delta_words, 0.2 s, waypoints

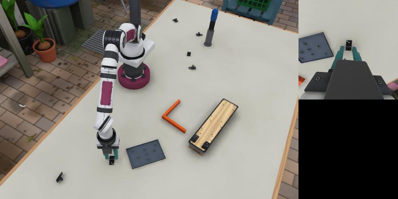R -150 975 490, 0 100 0, -100 0 0, 28. Camera 1764, 0 78 63, 100 -1 0

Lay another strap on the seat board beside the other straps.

R left 2 down 8
